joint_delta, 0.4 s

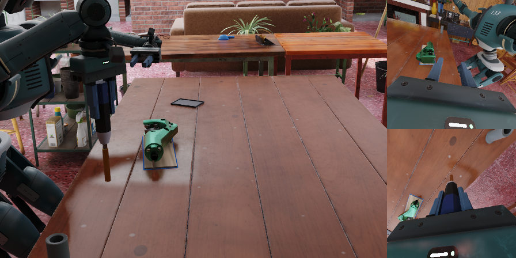R joints 124 73 -97 92 -78 115 -120, 404 -440 274, 0 1 -100, -63 -78 0, 32. L joints 100 80 -114 78 -6 100 -106, 377 362 198, -17 -97 -14, -98 18 0, 40. Torso joints 277. Base. Camera 624 -1443 591, -3 94 -34, 100 2 -2

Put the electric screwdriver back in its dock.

R699533281383463508482468 L500500500500500500501500 B500500500
